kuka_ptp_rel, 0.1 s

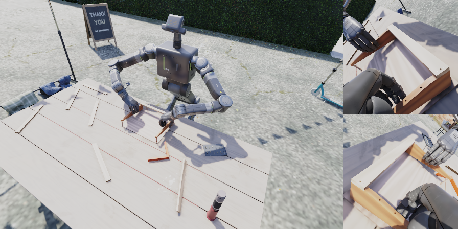R joints 57 50 -67 104 96 -66 -54, 398 -143 58, 0 -1 -100, -11 99 0, 25, tips 15 28 124, 20 68 125, 3 67 126, -13 67 122, -28 65 109. L joints 52 51 -60 104 95 -69 -56, 396 161 60, 0 0 -100, 11 99 0, 26, tips 16 -27 124, 21 -68 125, 5 -67 125, -13 -67 122, -28 -68 109. Torso joints 272. Base. Camera 1210 611 948, -68 -35 -65, -50 87 5

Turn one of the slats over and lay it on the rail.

R: GRIP(27.1)
L: GRIP(27.2)
